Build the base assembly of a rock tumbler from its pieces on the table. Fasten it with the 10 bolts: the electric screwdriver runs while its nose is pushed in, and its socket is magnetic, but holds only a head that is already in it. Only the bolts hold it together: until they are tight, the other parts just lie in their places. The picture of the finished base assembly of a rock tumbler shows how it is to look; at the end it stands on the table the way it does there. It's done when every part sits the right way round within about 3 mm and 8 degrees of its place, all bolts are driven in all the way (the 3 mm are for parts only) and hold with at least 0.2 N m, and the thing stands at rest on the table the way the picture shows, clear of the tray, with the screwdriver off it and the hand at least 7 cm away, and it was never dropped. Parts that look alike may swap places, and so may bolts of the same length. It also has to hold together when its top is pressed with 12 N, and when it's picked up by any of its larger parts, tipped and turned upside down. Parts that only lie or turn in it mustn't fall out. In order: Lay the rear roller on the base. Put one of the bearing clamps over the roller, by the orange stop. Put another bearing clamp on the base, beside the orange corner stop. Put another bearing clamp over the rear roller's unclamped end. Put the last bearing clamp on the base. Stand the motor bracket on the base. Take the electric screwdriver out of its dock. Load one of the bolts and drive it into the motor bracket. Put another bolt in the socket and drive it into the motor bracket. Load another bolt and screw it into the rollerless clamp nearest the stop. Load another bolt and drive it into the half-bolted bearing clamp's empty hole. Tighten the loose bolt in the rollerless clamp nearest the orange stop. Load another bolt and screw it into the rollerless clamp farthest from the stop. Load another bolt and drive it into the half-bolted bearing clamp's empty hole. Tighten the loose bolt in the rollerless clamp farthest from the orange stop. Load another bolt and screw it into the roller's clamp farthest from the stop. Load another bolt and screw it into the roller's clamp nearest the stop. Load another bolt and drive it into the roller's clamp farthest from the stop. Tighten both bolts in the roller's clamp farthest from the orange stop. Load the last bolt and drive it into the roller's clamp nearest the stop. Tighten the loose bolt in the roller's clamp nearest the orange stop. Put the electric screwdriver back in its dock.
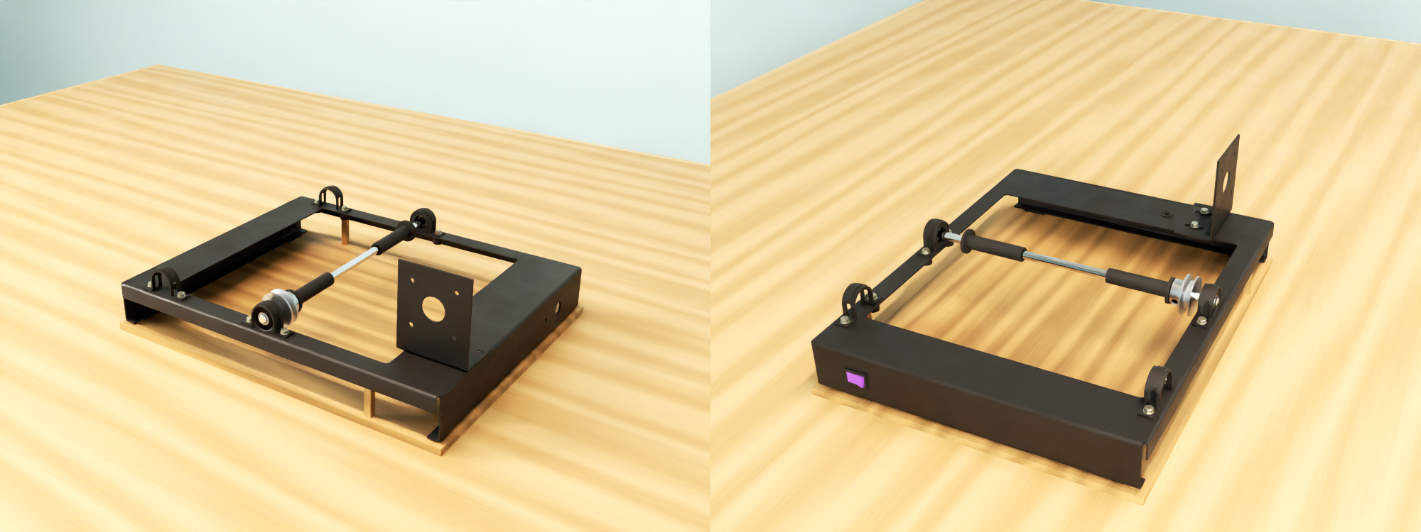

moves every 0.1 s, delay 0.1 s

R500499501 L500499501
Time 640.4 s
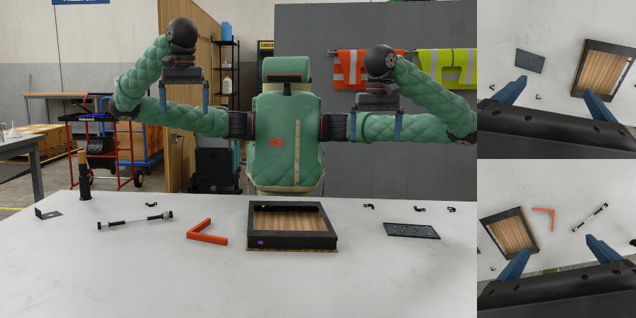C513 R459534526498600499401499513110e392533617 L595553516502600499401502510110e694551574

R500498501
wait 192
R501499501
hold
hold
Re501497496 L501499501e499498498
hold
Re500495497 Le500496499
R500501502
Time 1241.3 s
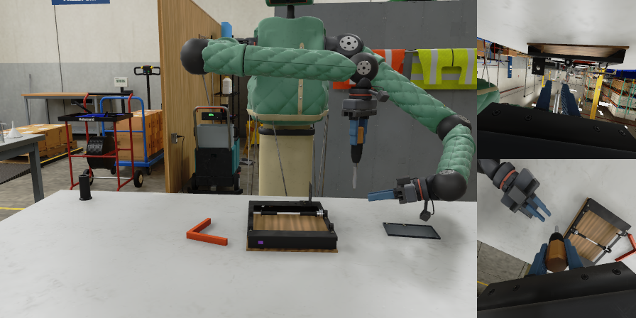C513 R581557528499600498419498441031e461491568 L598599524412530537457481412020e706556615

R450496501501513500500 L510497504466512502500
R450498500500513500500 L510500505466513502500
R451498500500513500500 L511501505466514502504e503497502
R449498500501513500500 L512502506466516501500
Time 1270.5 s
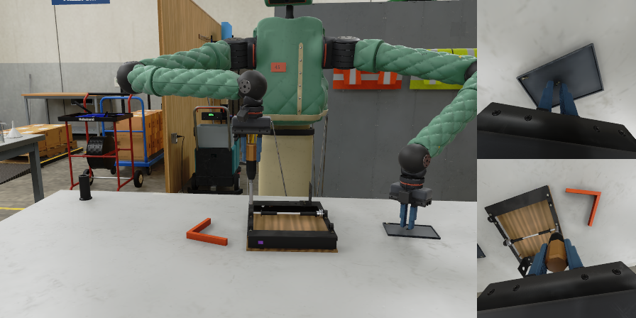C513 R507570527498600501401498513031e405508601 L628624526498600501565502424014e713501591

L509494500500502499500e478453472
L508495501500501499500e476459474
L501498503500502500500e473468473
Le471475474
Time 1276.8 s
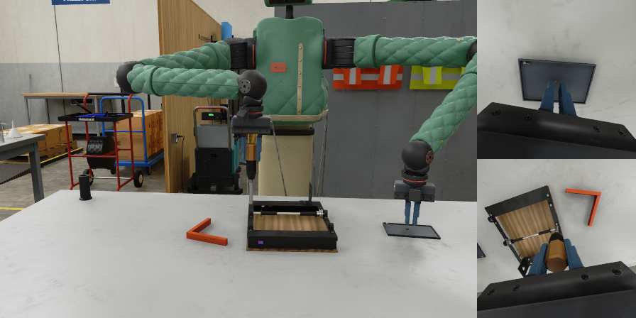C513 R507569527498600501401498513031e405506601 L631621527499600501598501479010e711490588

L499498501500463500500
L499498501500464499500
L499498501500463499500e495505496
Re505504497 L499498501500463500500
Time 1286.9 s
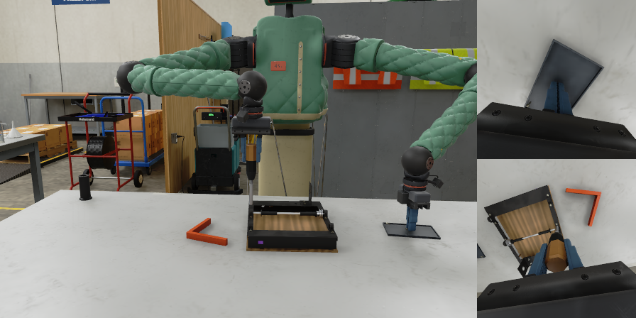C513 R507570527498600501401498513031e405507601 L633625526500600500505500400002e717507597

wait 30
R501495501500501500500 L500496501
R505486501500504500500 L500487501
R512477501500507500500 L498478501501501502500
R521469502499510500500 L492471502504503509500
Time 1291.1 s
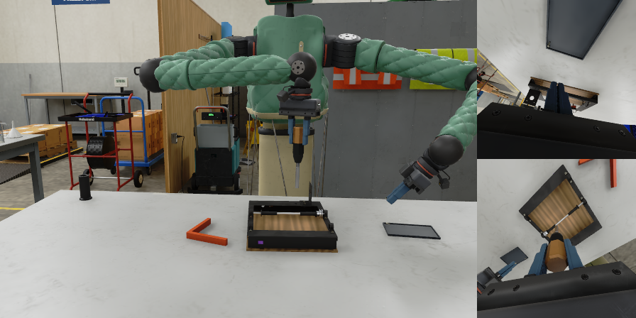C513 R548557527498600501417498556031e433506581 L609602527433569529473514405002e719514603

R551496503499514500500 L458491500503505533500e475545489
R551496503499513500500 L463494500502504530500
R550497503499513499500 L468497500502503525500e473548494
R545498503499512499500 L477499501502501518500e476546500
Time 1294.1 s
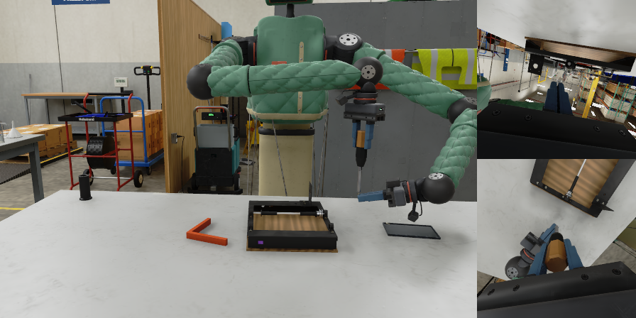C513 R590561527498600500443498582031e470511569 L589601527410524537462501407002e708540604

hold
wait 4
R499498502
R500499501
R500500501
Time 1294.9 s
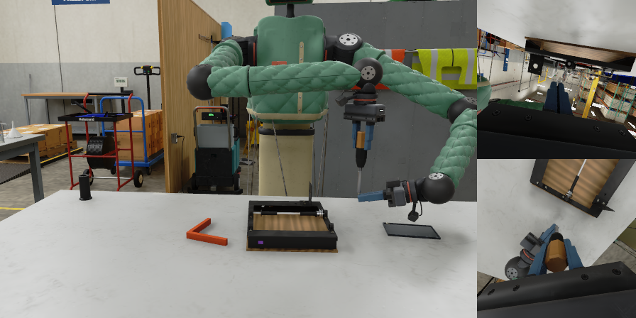C513 R590561527498600500443498582031e470511569 L589601527410524537462501407002e708540604

R501500501
R500500502
R499500503
R497499503
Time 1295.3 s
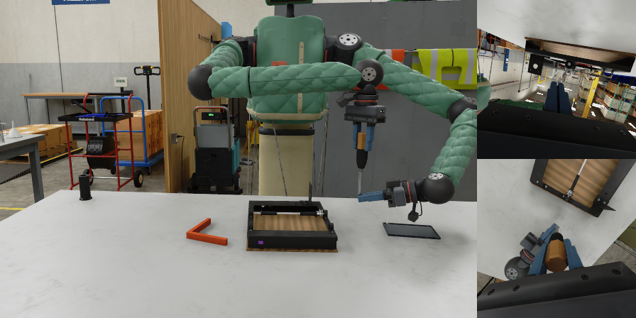C513 R591562527498600500443499582031e470511569 L589601527410524537462501407002e708540604

R496499502
R496499501500500500500
R498499500
R500499499
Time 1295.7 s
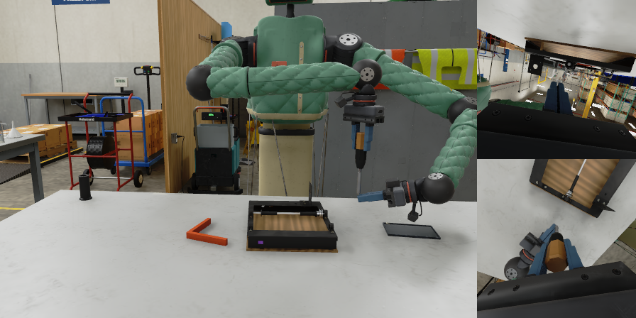C513 R590562528498600500443499582031e469511569 L589601527410525537462501407002e708540604

R501499499
R501499501
R501499502
R500499503
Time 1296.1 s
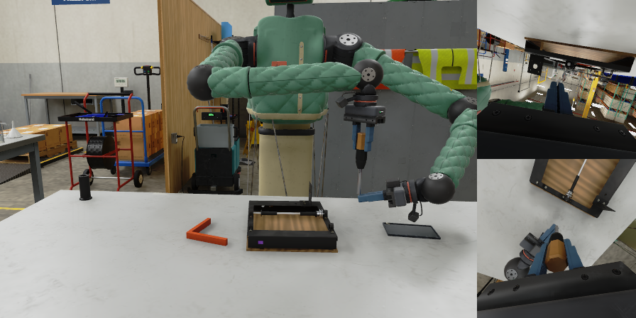C513 R590562527497600501443498582031e470511569 L589601527410524537462501407002e708540604

R499499503
R498499503
R498499502
R498499500
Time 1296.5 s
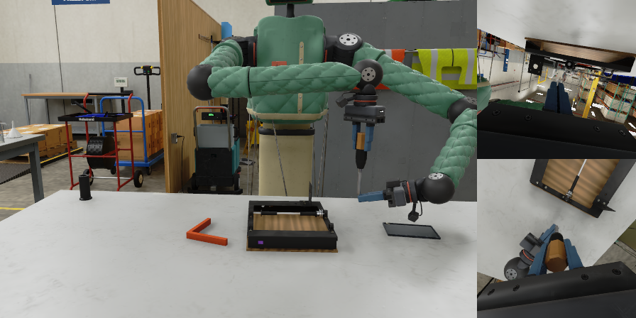C513 R590562528497600499443499582031e469511569 L589601527410525537462501407002e708540604

hold
R499499500
R500499500
R501499501
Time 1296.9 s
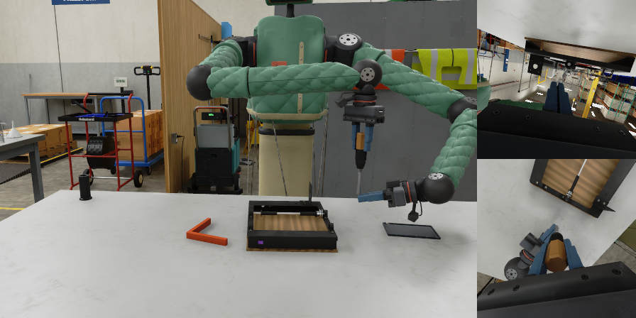C513 R590562527498600500443498582031e470511569 L589601527410525537462501407002e708540604

hold
R499498502
hold
hold
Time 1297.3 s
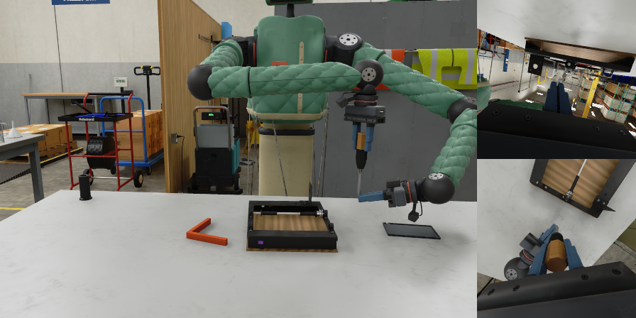C513 R590562527497600500443498582031e470511569 L589601527410524537462501407002e708540604

hold
hold
hold
Re503475494
R499499502500497500500
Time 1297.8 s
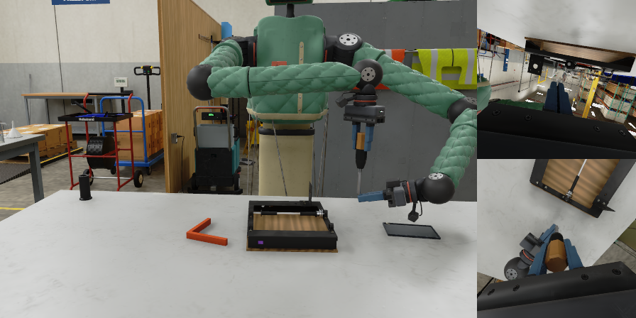C513 R590562527498600500443498582030e469507568 L589601527410525537462501407002e708540604

R499497502500489500500
R499499502499480500500
R498498501500470500500
R499499501500465500500
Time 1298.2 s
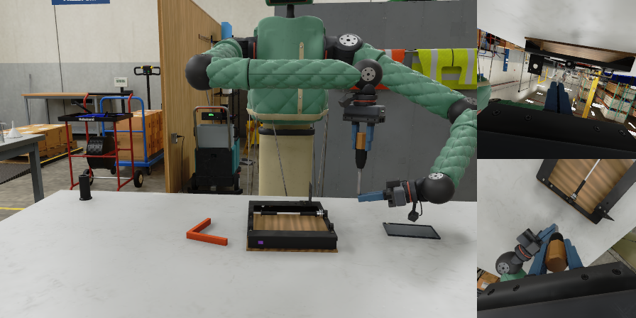C513 R590562528498600499423499563030e469502567 L589601527410524537462501407002e708540604

R499499501500463500500
R500499501500462500500
R499498501500462500500
R500497502500462500500
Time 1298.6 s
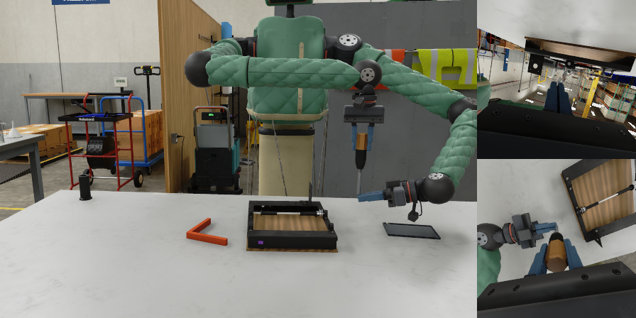C513 R589562528498600498401499513030e468500567 L589601527410524537462501407001e708540604

R499498502500463500500
R499498501500462500500
R499499501500463500500
R500499501500463501500
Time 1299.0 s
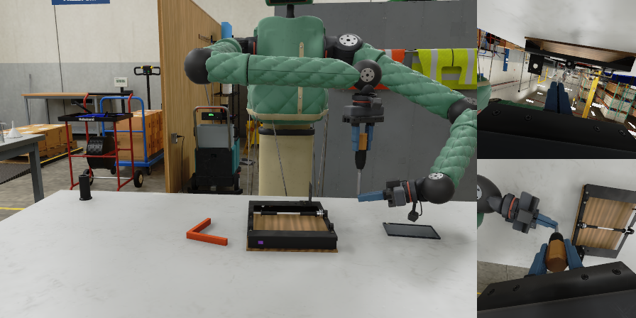C513 R589562528500600498412499453030e468498567 L589601527410524537462501407001e708540604

R500499502500468501500
R499499502500484500500
hold
R499498501500500500500
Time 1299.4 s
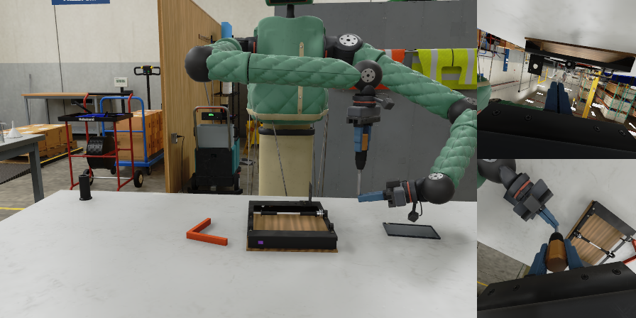C513 R589563528500600497424498435030e468497566 L589601527410524537462501407001e708540604

R499498501
Re507500499 L500498501500500501519
hold
L499498501500500500500
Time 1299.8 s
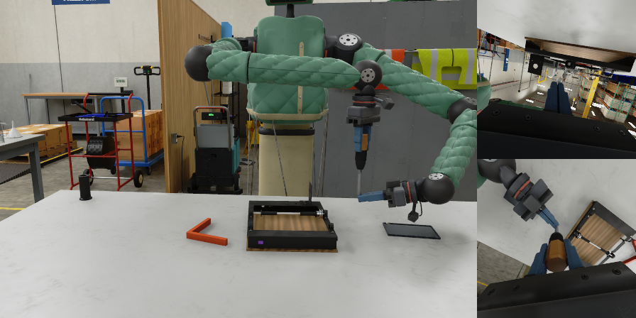C513 R589563528499600498424498435030e469496566 L589601527410524537462501407020e708540604

hold
hold
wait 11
R499496501 L501498500
R498489501 L510496498e495509501
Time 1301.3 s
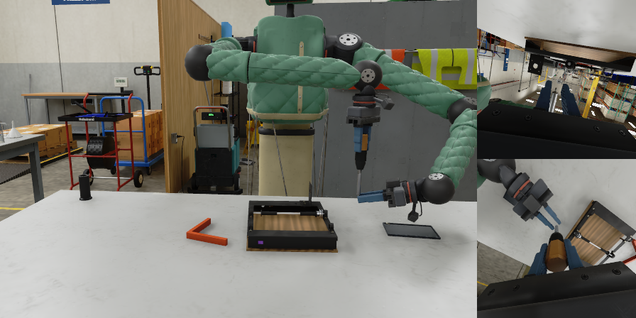C513 R589563528499600498424498435030e469496566 L589601527410524537462501407020e708540604

R494482502500503500500 L518493497499500498500e500507505
R482482505500513500500 L523493504496500489500
R471488508499522500500 L523494511492500480505
R465496509499525499500 L524499517489500472500
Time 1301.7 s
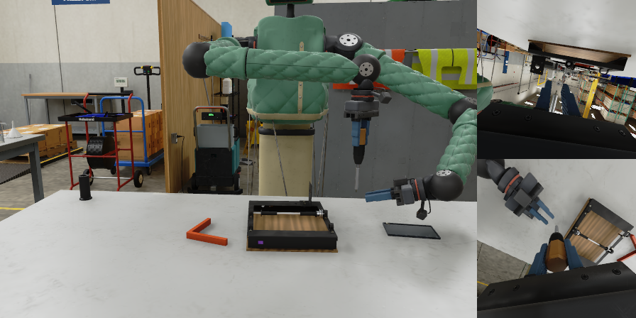C513 R584558529499600498416498445030e462493568 L597599527413534536462501407020e715534608

R466503510499525499500 L523506521488501469500
R473509508500522500500 L521513518488501469500
R480513505500520500500 L518519513488501470497
R485516503500518500500 L515523508489501473500
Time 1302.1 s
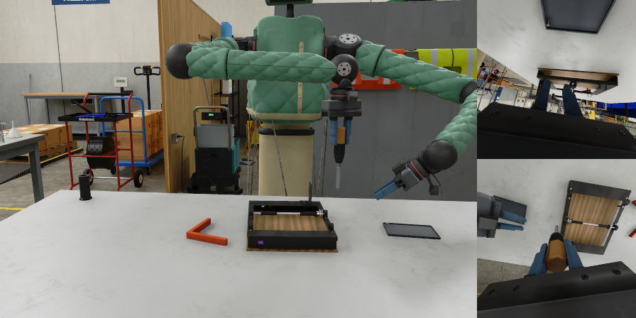C513 R572560533499600497403498477030e451496571 L608603534437573526462501407025e722520610

R487518503499517500500 L513525506490501474500
R488518504499516499500 L511524506491500475500
R489518505499515499500 L510522506491500475500
R491513504500512499500 L510521506491501476500e487501482
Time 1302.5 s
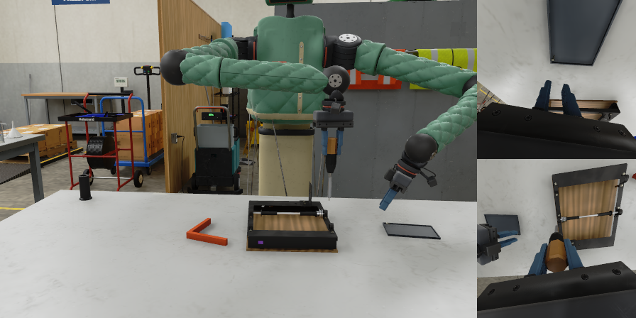C513 R567569533499600496400499502030e446502574 L614613535469594513462501408022e721518606

R494508503500509500500 L511520505491501478500
R496503502 L509515504492500482500
L505510503495500486500
hold
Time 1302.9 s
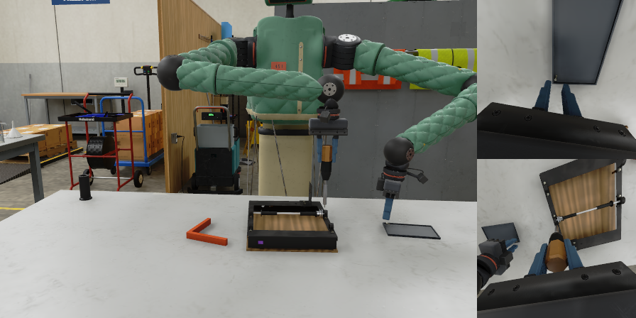C513 R565572534498600496401499513030e445503574 L618621537497600501462500408022e717519602

L500500501499500497500
hold
hold
hold
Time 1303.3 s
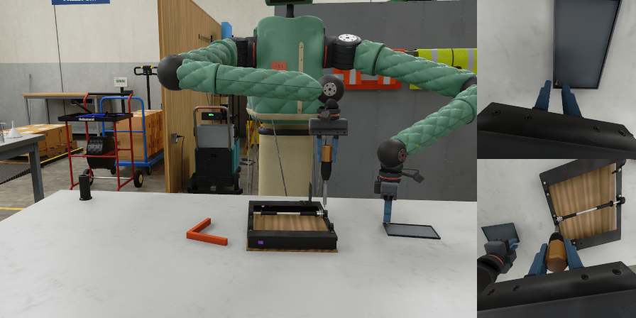C513 R565572534498600496401499513030e445503574 L618622537501600500462500408022e716519601

hold
hold
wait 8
R499500501
R500505501
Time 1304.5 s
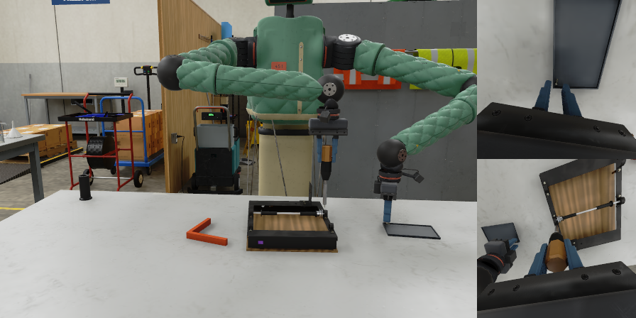C513 R565572534498600496401499513030e445504574 L618622537501600500462500408022e716519601

R500509502
R499509501
R499506501
R499501501
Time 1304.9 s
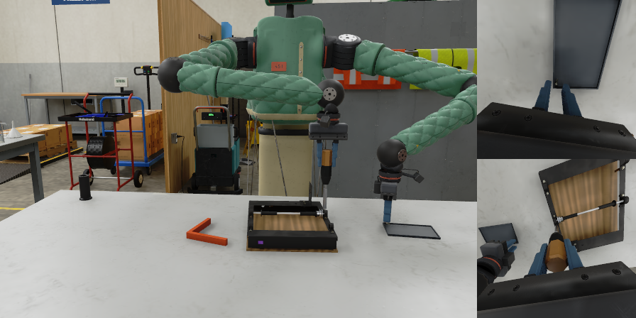C513 R565577534498600496401499513030e446506575 L618622537501600500462500408022e716519601

hold
R499497501
hold
hold
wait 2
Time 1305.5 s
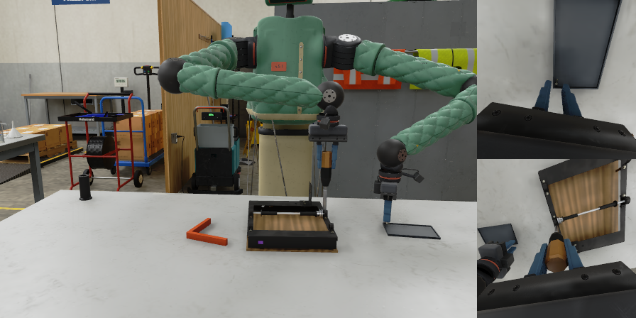C513 R565577534498600496401499513030e446506575 L618622537501600500462500408022e716519601

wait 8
R499499501
R500501501
R500502501
R500501501
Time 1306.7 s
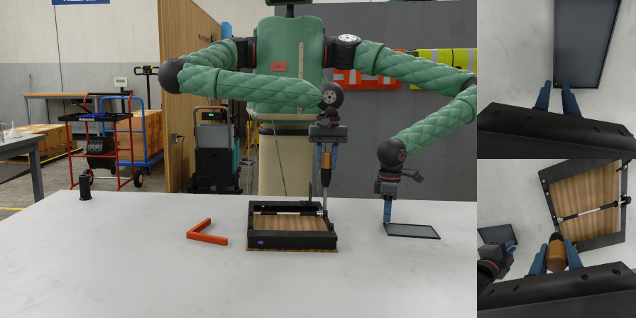C513 R565578534498600496401499513030e446506575 L618622537501600500462500408022e716519601

R499500502
hold
R498499502
R497500501
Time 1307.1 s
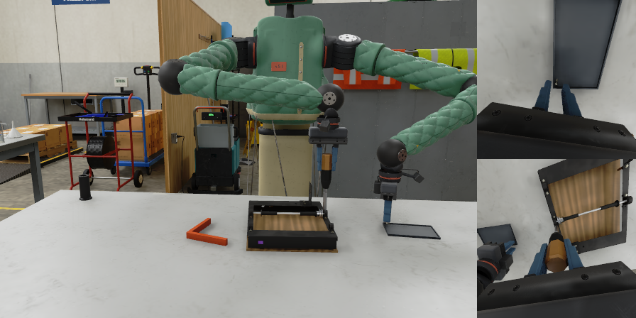C513 R565579534498600496401499513030e446507575 L618622537501600500462500408022e716519601

hold
R498500500
R499500499
R500500500
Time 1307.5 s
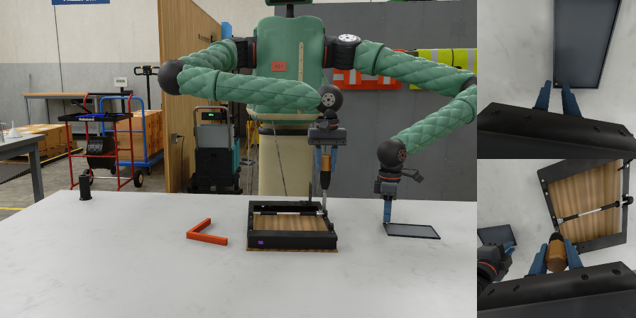C513 R565580534498600497401499513030e446507575 L618622537501600500462500408022e716519601

R501500500
R501500501
hold
R500499502
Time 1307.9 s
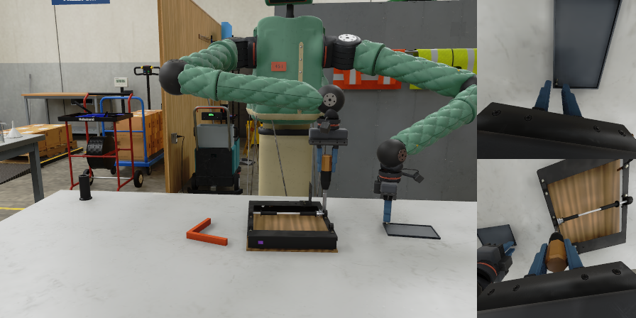C513 R565580534497600497401498513030e447507575 L618622537501600500462500408022e716519601

R499499503
hold
R498500502
R498499501
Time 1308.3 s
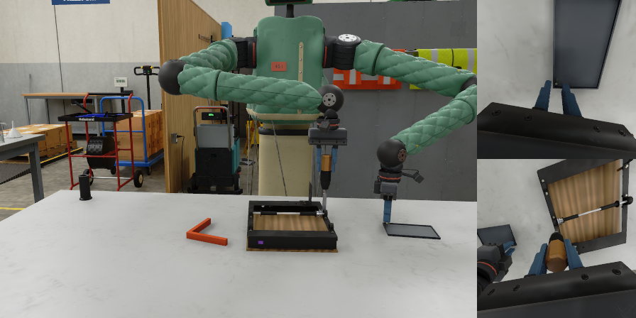C513 R565580534498600496401498513030e446507575 L618622537501600500462500408022e716519601

hold
R498499500
R499499500
R500499501
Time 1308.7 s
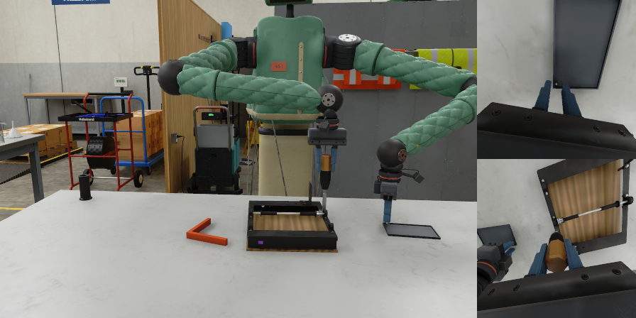C513 R565580534499600497401499513030e446507575 L618622537501600500462500408022e716519601

hold
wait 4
R499500501
R499502501
hold
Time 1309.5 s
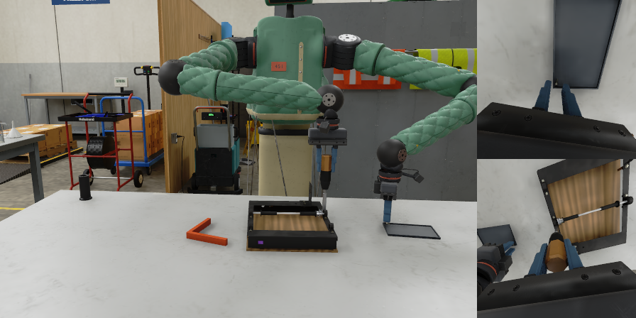C513 R565580534498600496401499513030e446507575 L618622537501600500462500408022e716519601

R499502501
hold
hold
hold
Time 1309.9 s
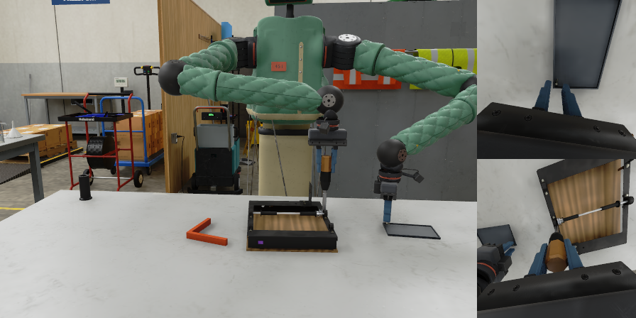C513 R565580534498600496401499513030e446508575 L618622537501600500462500408022e716519601

hold
R499502501
hold
hold
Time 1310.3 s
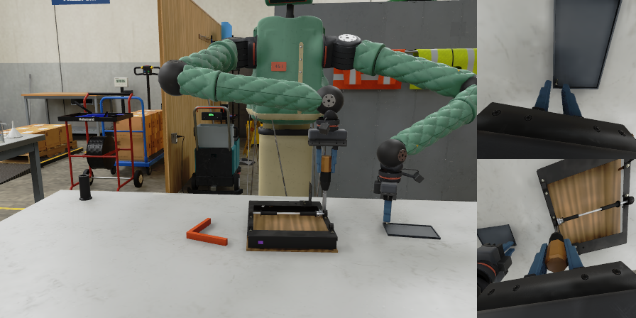C513 R565581534498600497401499513030e446508575 L618622537501600500462500408022e716519601

hold
hold
R499502501
hold
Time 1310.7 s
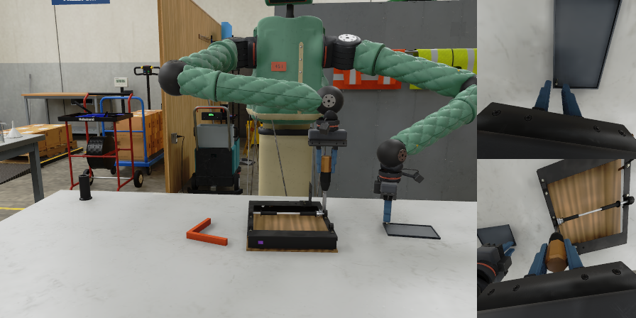C513 R565581534498600497401499513030e446508575 L618622537501600500462500408022e716519601

hold
hold
hold
hold
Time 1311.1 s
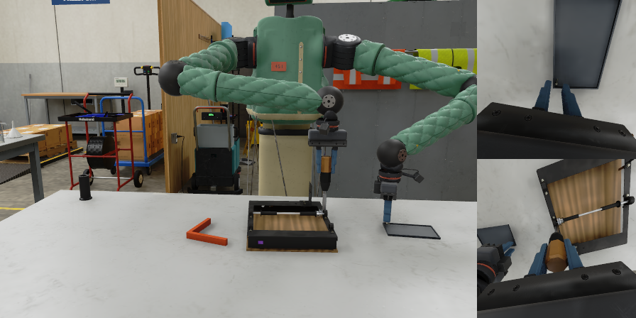C513 R565581534498600497401499513030e446508575 L618622537501600500462500408022e716519601

R499502501
hold
hold
hold
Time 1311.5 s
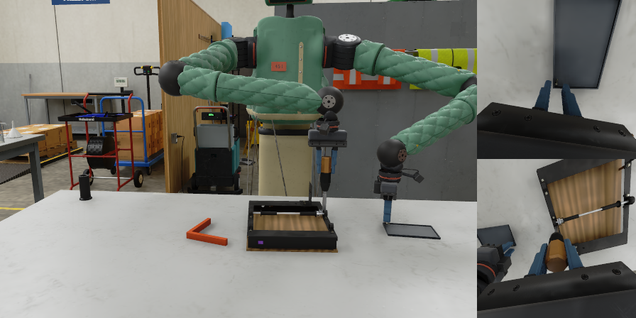C513 R565581534498600497401499513030e446508575 L618622537501600500462500408022e716519601

hold
R499502501
hold
hold
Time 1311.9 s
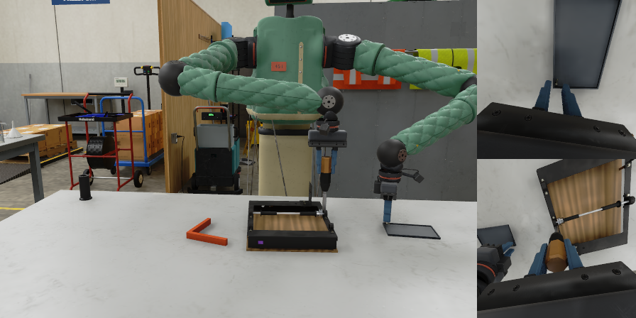C513 R565581534498600497401498513030e446508575 L618622537501600500462500408022e716519601

hold
hold
hold
R499502501
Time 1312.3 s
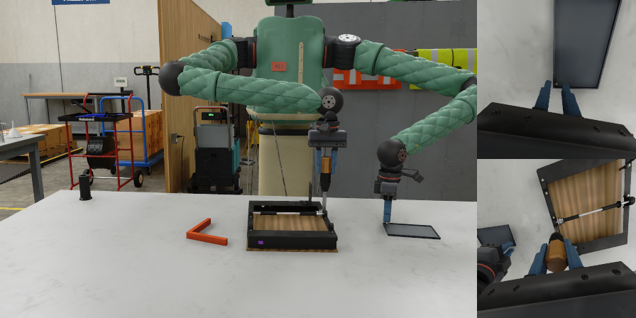C513 R565581534498600497401499513030e446508575 L618622537501600500462500408022e716519601

hold
hold
hold
hold
hold
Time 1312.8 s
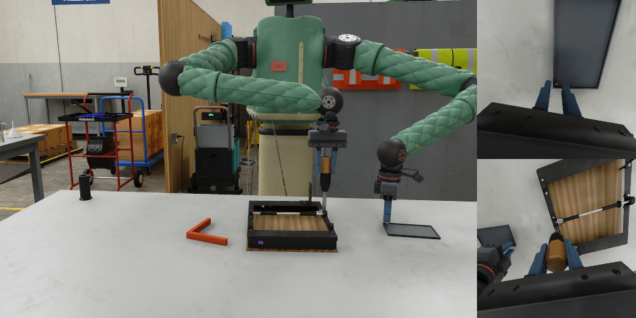C513 R565581534498600497401499513030e446508575 L618622537501600500462500408022e716519601

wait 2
R499500501
R499497502
R499495502
R499494502
